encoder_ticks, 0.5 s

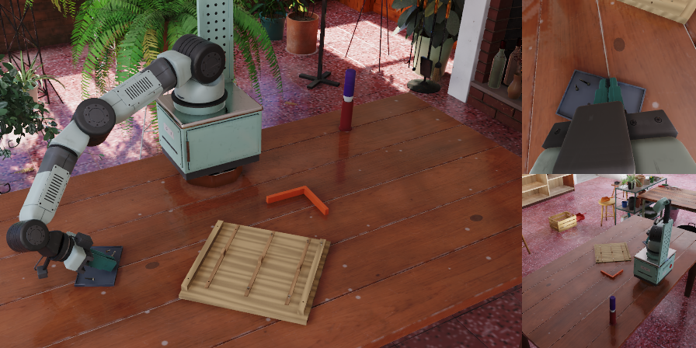R joints 76 96 46 39 -22 96 -141, 305 -425 21, 1 76 -65, 100 -2 0, 6. Camera 1553 -698 1068, -73 42 -54, 48 88 2
2907,3142,2572,2489,1799,3144,446,6

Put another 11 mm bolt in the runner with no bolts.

2921,3111,2572,2544,1802,3118,468,0
